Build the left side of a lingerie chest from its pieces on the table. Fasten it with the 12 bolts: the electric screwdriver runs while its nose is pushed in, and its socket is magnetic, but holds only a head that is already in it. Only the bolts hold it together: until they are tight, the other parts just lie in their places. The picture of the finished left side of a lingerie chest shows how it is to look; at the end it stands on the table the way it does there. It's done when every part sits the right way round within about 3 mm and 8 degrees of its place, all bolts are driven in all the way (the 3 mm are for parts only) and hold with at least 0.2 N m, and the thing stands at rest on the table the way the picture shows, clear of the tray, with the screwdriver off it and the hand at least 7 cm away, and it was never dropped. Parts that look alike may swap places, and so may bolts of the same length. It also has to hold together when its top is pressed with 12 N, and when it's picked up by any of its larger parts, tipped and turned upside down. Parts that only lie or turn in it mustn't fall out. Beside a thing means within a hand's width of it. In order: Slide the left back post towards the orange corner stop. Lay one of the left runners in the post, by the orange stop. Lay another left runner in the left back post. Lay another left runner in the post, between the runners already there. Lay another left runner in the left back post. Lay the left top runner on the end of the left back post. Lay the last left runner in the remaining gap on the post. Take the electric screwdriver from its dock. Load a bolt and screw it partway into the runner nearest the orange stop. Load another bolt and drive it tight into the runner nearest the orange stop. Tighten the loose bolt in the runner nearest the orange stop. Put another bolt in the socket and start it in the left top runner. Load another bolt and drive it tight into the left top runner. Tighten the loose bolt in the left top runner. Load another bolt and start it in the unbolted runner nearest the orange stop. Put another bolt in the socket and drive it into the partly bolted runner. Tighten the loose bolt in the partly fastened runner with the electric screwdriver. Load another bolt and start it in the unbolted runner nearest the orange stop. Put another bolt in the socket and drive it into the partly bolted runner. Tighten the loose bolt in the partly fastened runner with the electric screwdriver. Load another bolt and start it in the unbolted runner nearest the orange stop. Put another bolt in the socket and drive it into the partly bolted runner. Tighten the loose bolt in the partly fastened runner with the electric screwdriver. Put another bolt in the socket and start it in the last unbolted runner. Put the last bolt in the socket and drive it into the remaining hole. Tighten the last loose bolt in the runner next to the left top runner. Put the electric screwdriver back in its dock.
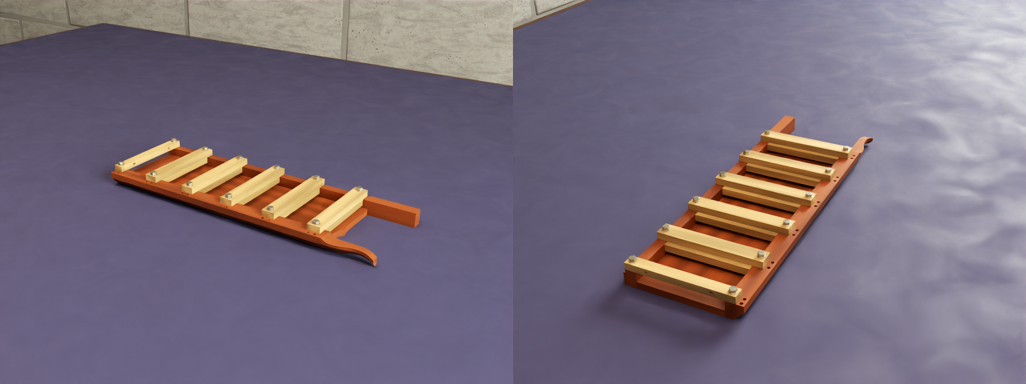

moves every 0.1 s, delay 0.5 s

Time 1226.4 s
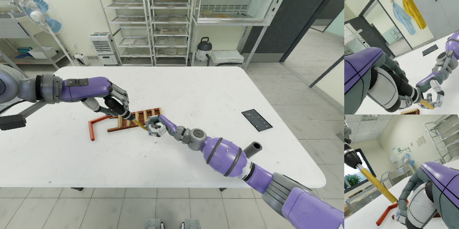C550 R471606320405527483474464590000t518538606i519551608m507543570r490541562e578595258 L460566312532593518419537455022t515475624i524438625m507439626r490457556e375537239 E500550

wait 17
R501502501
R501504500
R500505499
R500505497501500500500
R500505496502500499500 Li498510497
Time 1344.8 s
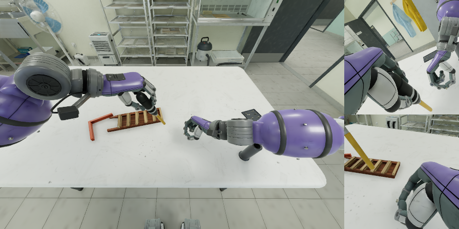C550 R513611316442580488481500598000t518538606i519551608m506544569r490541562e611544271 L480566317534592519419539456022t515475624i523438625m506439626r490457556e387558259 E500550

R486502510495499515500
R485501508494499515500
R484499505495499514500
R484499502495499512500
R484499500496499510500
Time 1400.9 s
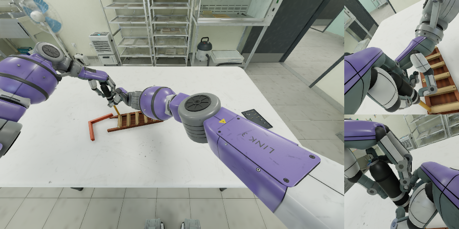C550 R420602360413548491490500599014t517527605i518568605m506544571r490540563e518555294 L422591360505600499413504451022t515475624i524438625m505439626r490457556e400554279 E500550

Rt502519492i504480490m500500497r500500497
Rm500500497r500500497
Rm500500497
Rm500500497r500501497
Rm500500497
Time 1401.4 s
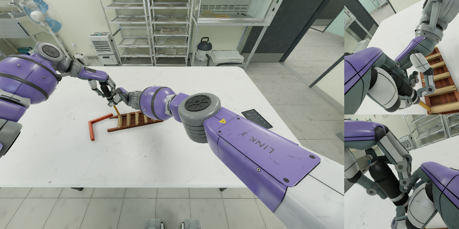C550 R420602359413548491490500599013t517527606i517568607m506544571r490541563e518555294 L422591360505600499413504451022t515475625i524438625m505439626r490457556e400554279 E500550

Rm500500497r500501497
Rm500500497r500501498
Rm500501498
hold
hold
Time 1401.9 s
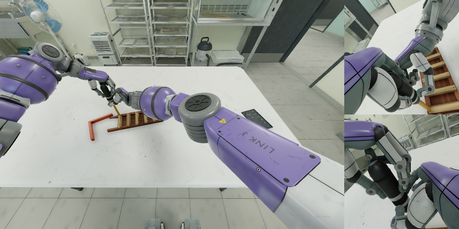C550 R420602360413548491490500599013t518528606i518568608m507544566r490541559e518554294 L422591360505600499413504451022t514475625i524438625m505439626r490457556e400554279 E500550

hold
Lt502478494
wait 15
Lt503478494
hold
hold
hold
Rt501518491
hold
R498501499 L501501501
R498505500 L501503501
R498508500 L500505500
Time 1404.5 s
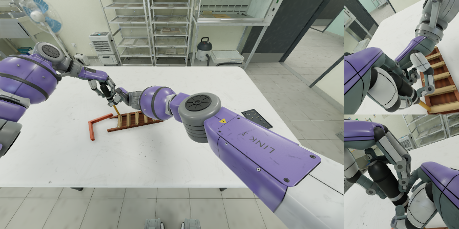C550 R420602359413548491490500599013t518528607i519568608m507545563r490543556e518554294 L422591360505600499413504451022t515476625i524438625m505439626r490457556e400554279 E500550

R497510499 L500505500i498510497
R497510499 L500505501
R498509499
R498509499i502481491
R498509499
R498509498
Lt504476493
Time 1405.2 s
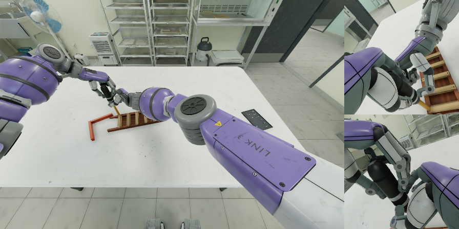C550 R420604360412548491490500599014t519527606i519567607m506545563r490543556e514555292 L421593360505600500413504451022t514476625i524439625m505439626r490457556e400554280 E500550

R499508499 L501504501t503476493
hold
R498508499 L501504501
hold
hold
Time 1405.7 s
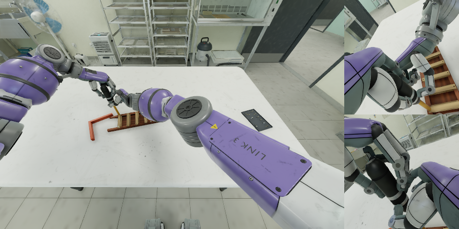C550 R420604360412548491490500599014t521527605i522567607m507545563r490543556e514556292 L421593361505600500413504451022t515476625i523439625m505440625r490457556e400554280 E500550

hold
L501504501
R498508499 L500504501
hold
R497508500
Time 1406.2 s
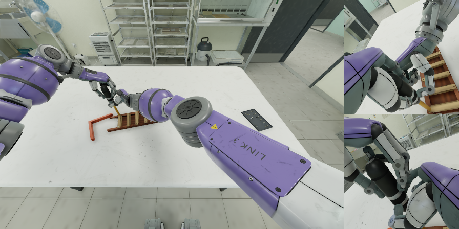C550 R420605360412548491490500599014t521527605i522567607m507545563r490543556e513556292 L421593361505600500413504451022t515476625i523439625m505440625r490457556e400554280 E500550

R498508500
L501505501
Li499509497
hold
hold
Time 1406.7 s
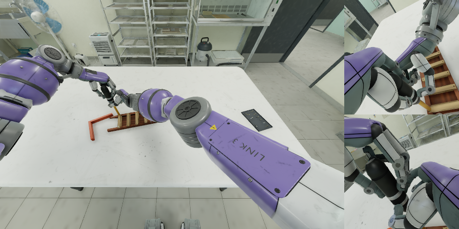C550 R420605360412547491490500599014t521527605i522567607m507545563r490543556e512556291 L421593361505600500413504451022t515476625i523439625m505440625r490457556e400554280 E500550

hold
hold
hold
hold
hold
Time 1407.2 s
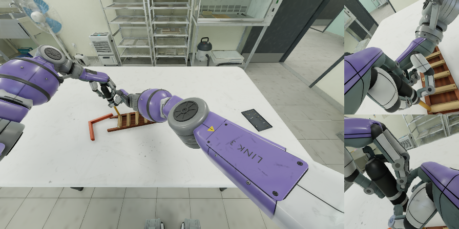C550 R420605360412548491490500599014t522527605i522567607m506545563r490543556e512556291 L421593361505600500413504451022t515476625i524439625m505440625r490457556e400554280 E500550

L501503500
R498504498 L501501500
R498501499 L500499500t498477493m501508496
R499499500t502518494i499481490 L500497499t495477493i498511496m501507497
Ri499481489 L500496499t494477493
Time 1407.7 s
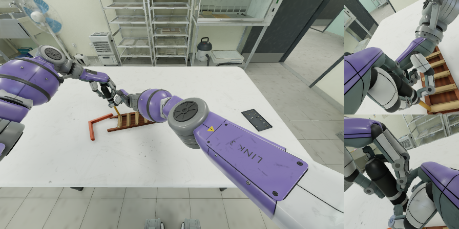C550 R420605360412548491490500599014t522527605i522567607m506545563r490543556e512556291 L421594361505600500413504451022t515476625i524439625m505440625r490457556e400554280 E500550

R498501500t500519492i497482491
Rt499520491
hold
hold
Lm500510496
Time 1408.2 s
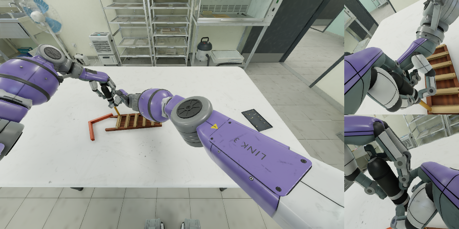C550 R420605360413548491490500599013t520527606i526566607m507545563r490543556e514555292 L421592360505600499413504451021t519476625i524438625m506440625r490457556e400554279 E500550

hold
hold
hold
hold
hold
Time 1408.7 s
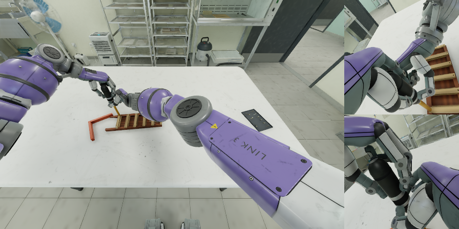C550 R419604360413548491490500599013t518527606i517566606m507545563r490543556e513555291 L422592360505600499413504451022t515476624i524438625m506439626r490457556e400554279 E500550

Rt502519490
hold
hold
hold
hold
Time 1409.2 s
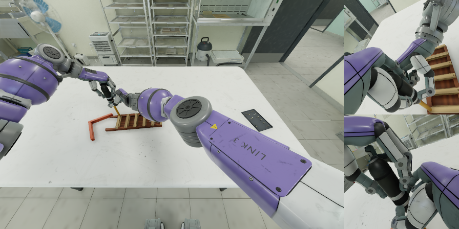C550 R419604360413548491490499599013t518527606i518566606m507545563r490543556e513555291 L422592360505600499413504451022t515476624i524438625m506439626r490457556e400554279 E500550

Ri503482492
hold
hold
hold
hold
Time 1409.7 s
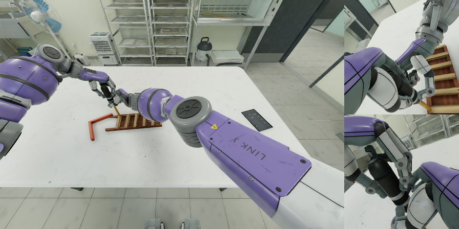C550 R419604360413548491490499599013t518527606i518566606m507545563r490543556e513555291 L422592360505600499413504451022t515476624i524438625m506439626r490457556e400554279 E500550

Lm500510495
hold
Rt501519490
Ri503482493 Li498510497
hold
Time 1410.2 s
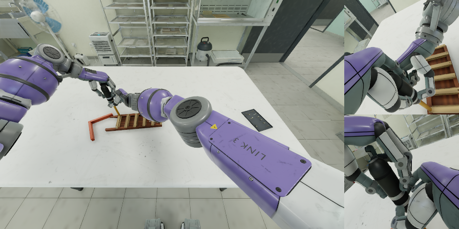C550 R419604360413548491490499599013t518527606i518566606m507545563r490543556e513555291 L422592360505600499413504451022t515476624i524438625m506439626r490457556e400554279 E500550

hold
hold
hold
hold
Rt501520489
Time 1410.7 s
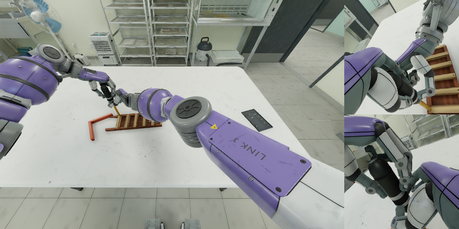C550 R419604360413548491490499599013t518527606i517566606m507545563r490543556e513555291 L421593360505600499413504451022t515476624i524438625m507439626r490457556e400554279 E500550

hold
hold
Rt501517492i503485494
Rt500507497i501493498
Rt500499500i500499500
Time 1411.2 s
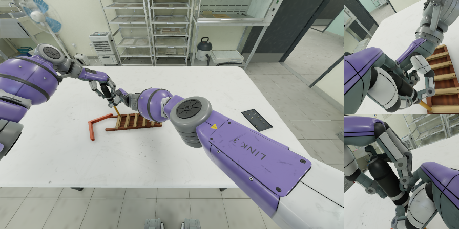C550 R419604360413548491490499599013t518527606i517566606m507545563r490543556e513555291 L421593360505600499413504451022t515476624i524438625m507439626r490457556e400554279 E500550

Ri499501500
Rt499498500i499502501
Rt499498500i500502500 L500499500t501478494m499511495
Rt499495501i500504500m500500501
Rt499494500i499506500m500499505r500498505 Lt502478494
